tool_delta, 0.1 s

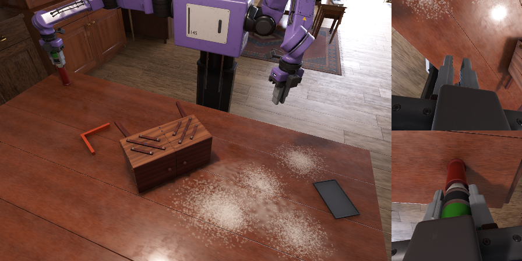R -709 650 1192, 0 100 -1, -99 0 11, 37. L 310 512 709, 0 100 0, -94 0 -34, 14. Base. Camera 785, 2 69 73, 100 -3 0

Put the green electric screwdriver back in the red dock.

R501499502500500500523 L500500500 B500500500
